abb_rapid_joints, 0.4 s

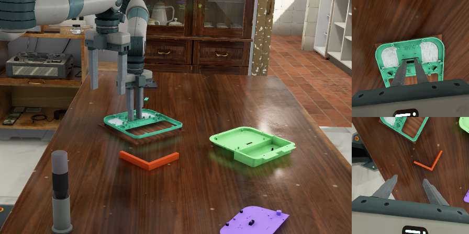R joints 84 67 -87 130 -94 90 4, 454 -334 235, 0 0 -100, 86 -50 0, 86. L joints 77 13 -109 99 -108 69 -139, 520 -19 37, 2 -4 -100, 77 64 -1, 26. Torso joints 763. Base. Camera 600 -1763 654, 4 94 -33, 100 -3 4
T_ROB_R: MoveAbsJ [84.1,66.6,-86.8,130.2,-93.6,89.6,3.7], vmax, fine, tool0;
T_ROB_R: g_MoveTo 85.9;
T_ROB_L: MoveAbsJ [77.2,13.3,-108.7,99.0,-108.2,69.1,-139.1], vmax, fine, tool0;
T_ROB_L: g_MoveTo 25.9;
Set_torso [762.9];
Set_base [0.0,0.0,0.0];

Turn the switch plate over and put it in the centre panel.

T_ROB_R: MoveAbsJ [84.1,66.6,-86.8,130.1,-93.5,89.6,3.7], vmax, fine, tool0;
T_ROB_L: MoveAbsJ [77.1,13.5,-108.8,99.2,-108.2,69.1,-139.0], vmax, fine, tool0;
T_ROB_L: g_MoveTo 31.1;
Set_base [-0.2,0.0,0.0];
